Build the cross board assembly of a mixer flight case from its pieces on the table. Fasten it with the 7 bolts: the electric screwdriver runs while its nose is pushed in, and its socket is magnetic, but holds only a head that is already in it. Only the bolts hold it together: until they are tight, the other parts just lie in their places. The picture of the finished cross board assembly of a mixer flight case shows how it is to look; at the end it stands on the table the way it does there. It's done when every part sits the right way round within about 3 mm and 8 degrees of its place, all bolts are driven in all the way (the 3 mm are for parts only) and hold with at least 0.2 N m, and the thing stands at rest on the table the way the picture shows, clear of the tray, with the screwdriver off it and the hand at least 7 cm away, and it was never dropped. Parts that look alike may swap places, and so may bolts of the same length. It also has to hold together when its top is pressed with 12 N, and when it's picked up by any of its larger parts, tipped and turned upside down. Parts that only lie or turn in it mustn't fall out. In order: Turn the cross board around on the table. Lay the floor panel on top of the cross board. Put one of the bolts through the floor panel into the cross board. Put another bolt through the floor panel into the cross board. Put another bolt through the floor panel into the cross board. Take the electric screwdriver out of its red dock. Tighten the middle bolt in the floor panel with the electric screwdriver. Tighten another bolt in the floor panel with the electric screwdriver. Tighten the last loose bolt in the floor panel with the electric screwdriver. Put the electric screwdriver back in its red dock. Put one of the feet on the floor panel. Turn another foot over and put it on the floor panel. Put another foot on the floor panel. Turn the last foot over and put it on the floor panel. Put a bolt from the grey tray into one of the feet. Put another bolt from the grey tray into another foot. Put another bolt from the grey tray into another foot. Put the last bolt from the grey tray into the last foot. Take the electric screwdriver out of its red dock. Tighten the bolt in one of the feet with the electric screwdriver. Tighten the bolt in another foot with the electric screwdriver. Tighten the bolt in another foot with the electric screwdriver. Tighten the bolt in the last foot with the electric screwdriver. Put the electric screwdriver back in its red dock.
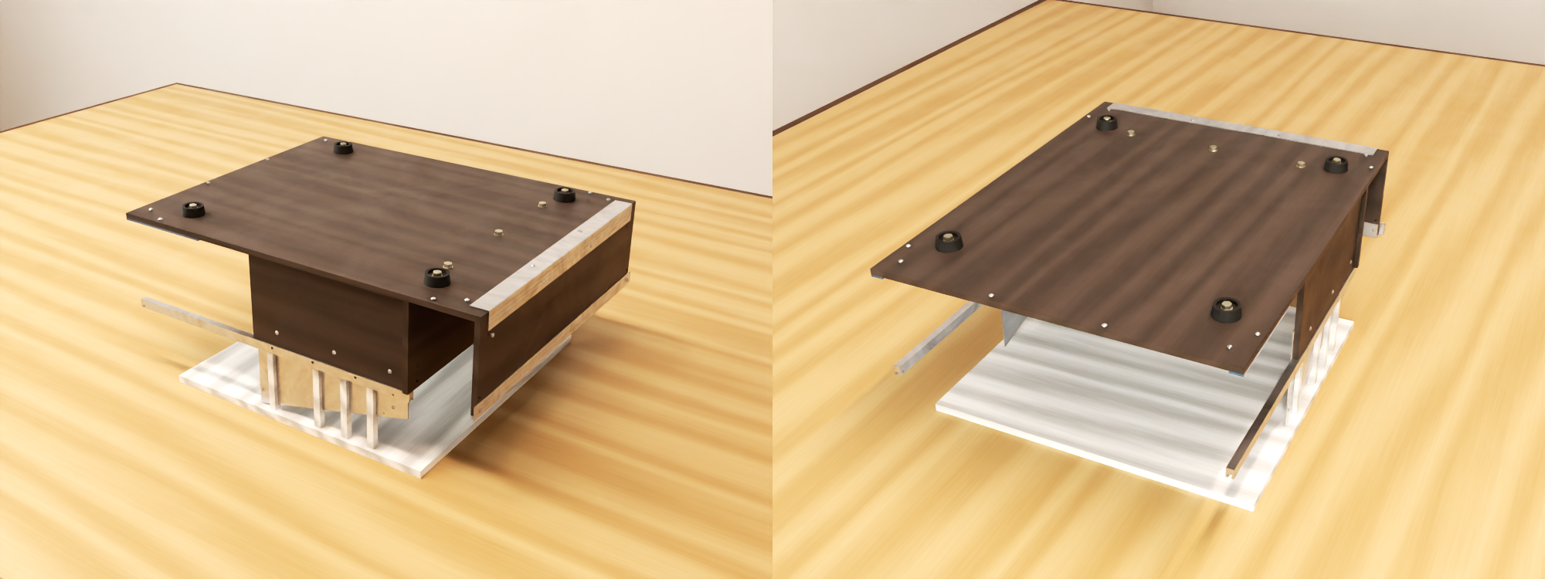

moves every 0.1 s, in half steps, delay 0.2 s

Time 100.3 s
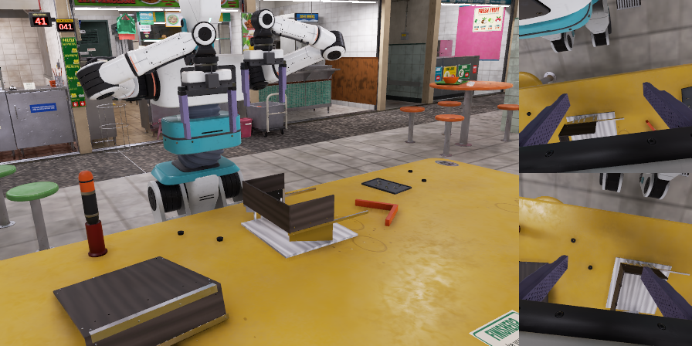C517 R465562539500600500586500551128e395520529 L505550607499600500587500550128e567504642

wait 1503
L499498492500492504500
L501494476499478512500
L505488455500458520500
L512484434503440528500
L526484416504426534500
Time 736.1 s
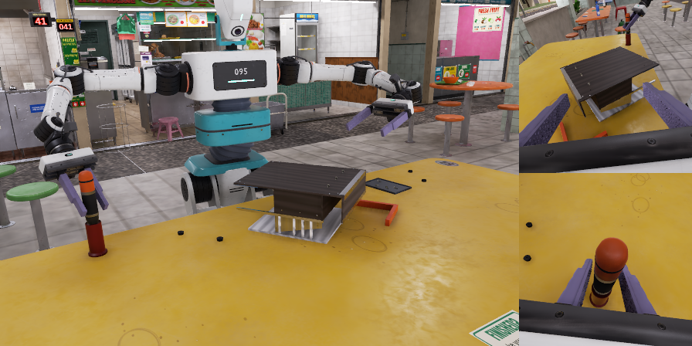C517 R395597493554567450432500426035e347524596 L583570579425536444440500580128e606533685

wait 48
R500498500
R498484500
R498464500
R498436502
R500414504
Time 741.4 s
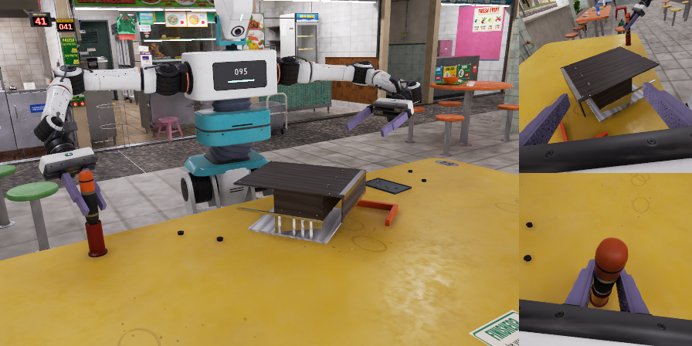C517 R395597493554568450432500426034e347523596 L583570579425536444440500580128e606533685

R498400504 L500500500
R500396502
R516400502e497498508
R537412506500498500500
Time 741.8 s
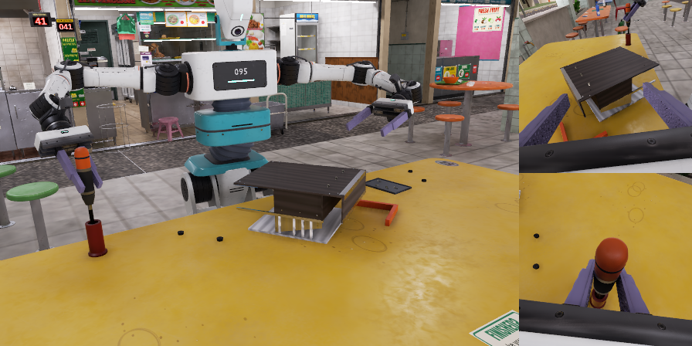C517 R395583493554568450432500426034e346520600 L583570579425536444440500580128e606533685

R563434509500492500500
R584460514500488500500
R599478517500486500500
R603488520500486500500
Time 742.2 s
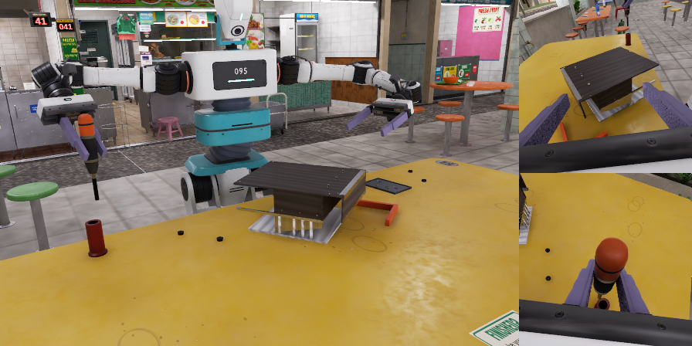C517 R402561495555568452434500425034e346520600 L583570579425536444440500580128e606533685

R603494522500488500500
R603494522500488500500
R603494518500488500500
R603494516500486500500
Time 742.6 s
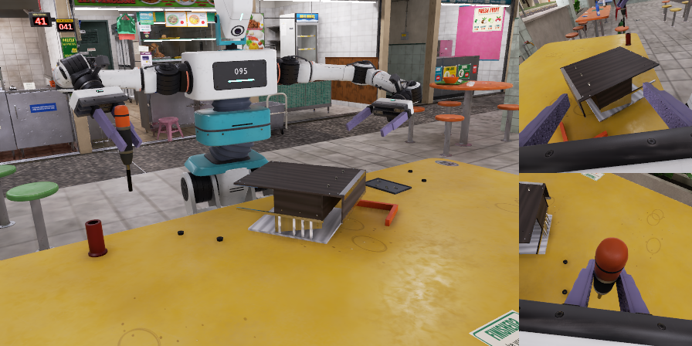C517 R424559499559569457442500419034e349523593 L583570579425536444440500580128e606533685

R603494520500486500500
R603494522500488500500
R606496524500488500500
R606494524500488500500
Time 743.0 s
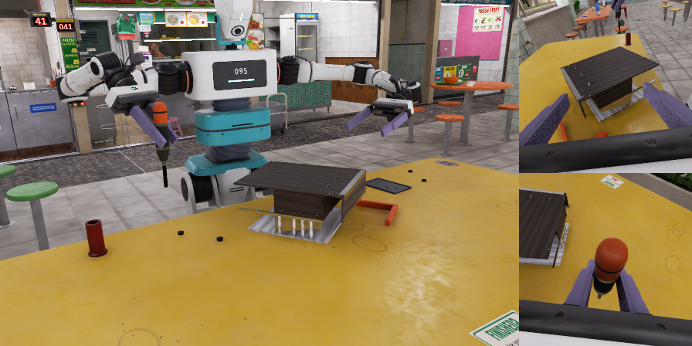C517 R446558503562569464450500414034e355530581 L583570579425536444440500580128e606533685

R604492524500488500500
R602490524500488498500
R602492524500486498500
R601494522500486500500
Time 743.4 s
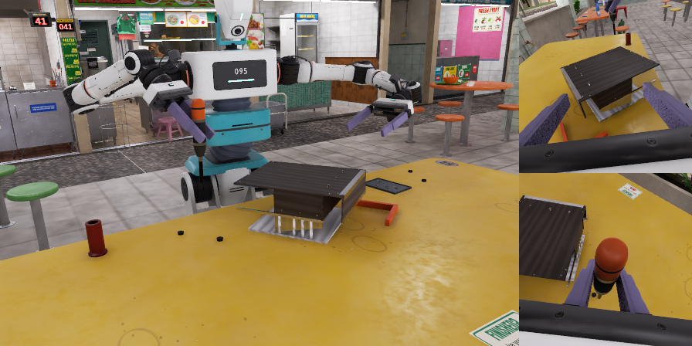C517 R469557508565570469458500409034e367536567 L583570579425536444440500580128e606533685

R603494522500488500500
R603492522500488498500
R601490522500488498500
R601492522500488498500
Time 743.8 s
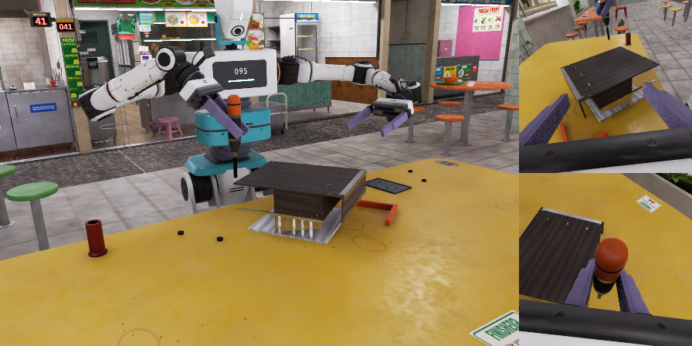C517 R492556512568570476467500406034e384539556 L583570579425536444440500580128e606533685

R599492522500488498500
R599492522498488498500
R599492522498488498500
R599492520500488498500
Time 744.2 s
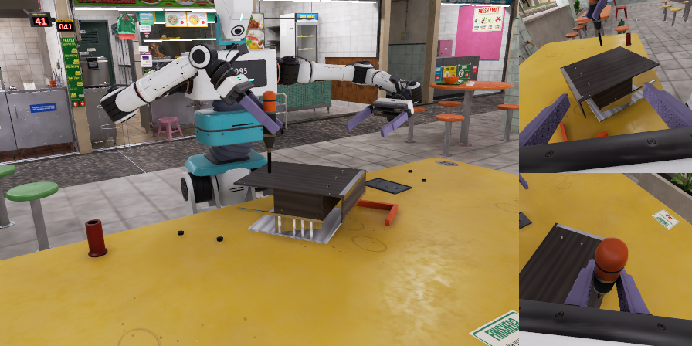C517 R514555517570569483476501403034e402539549 L583570579425536444440500580128e606533685

R599494520500488496500
R597496523500488496500
R593496523498488496500
R585494520498488498500
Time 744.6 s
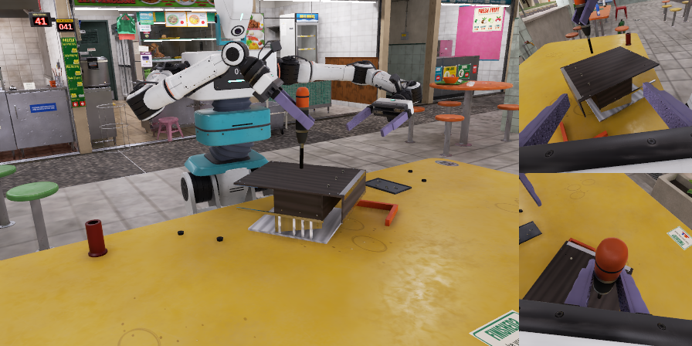C517 R536554522572569490485501401034e422538547 L583570579425536444440500580128e606533685

R568496514500490498500
R547500508500494498500
R529502503
R518504502
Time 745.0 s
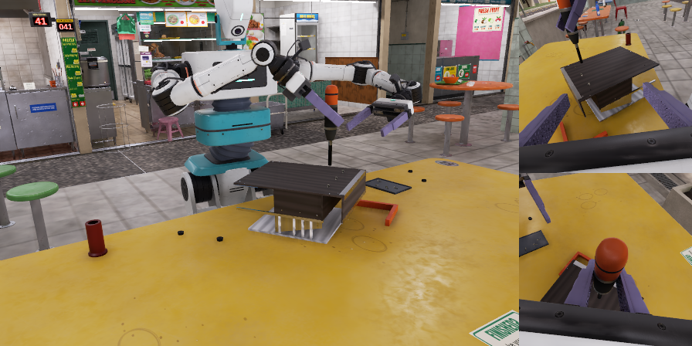C517 R555553526573568496494501400034e439535549 L583570579425536444440500580128e606533685

R508506501500500498500
R502508502
R498506500
R498506502
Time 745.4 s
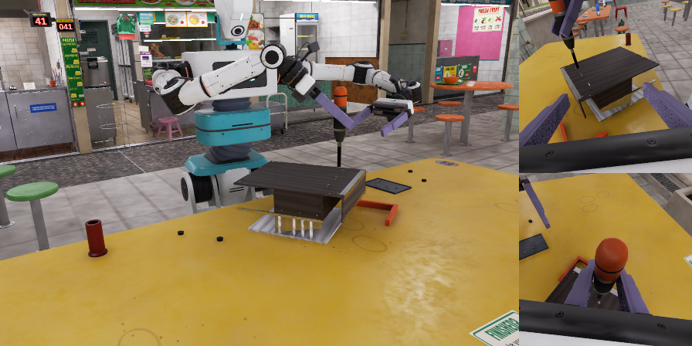C517 R560555527574567496495500400034e443535550 L583570579425536444440500580128e606533685

hold
hold
hold
hold
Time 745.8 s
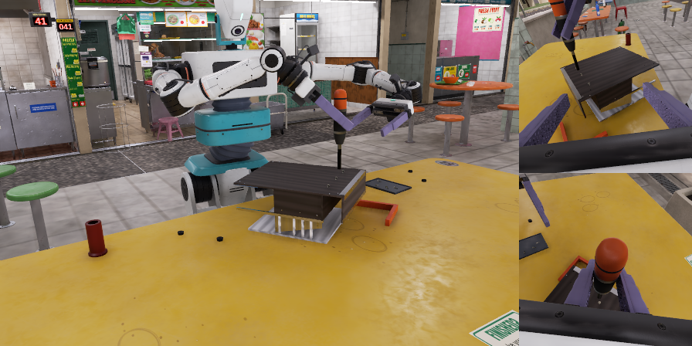C517 R559556527574567496495500400034e442537550 L583570579425536444440500580128e606533685

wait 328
R498500498502500500500
R495504491506500499500
R492508485512500499500
R490512481514500500500
R490512485512500501500
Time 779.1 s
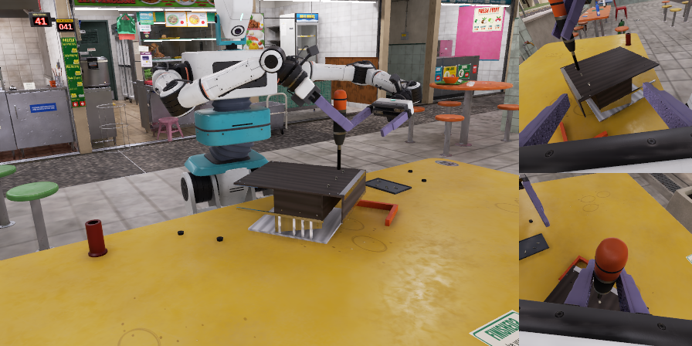C517 R559557527574567497495501400034e442537550 L583570579425536444440500580128e606533685

R493510491508500499500
R496508496
R498508498
R498508500
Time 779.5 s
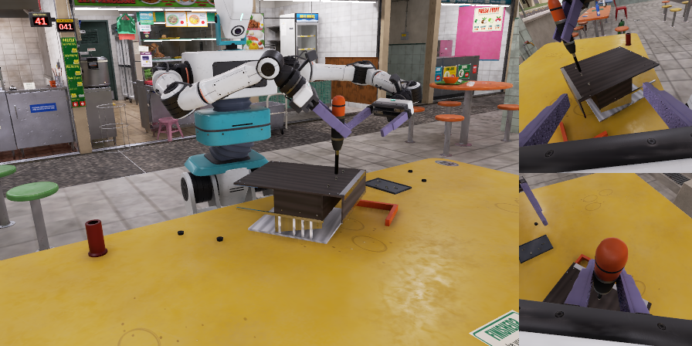C517 R557560523574567504495511401034e443538551 L583570579425536444440500580128e606533685

R498506500
hold
R500500502
R500502502
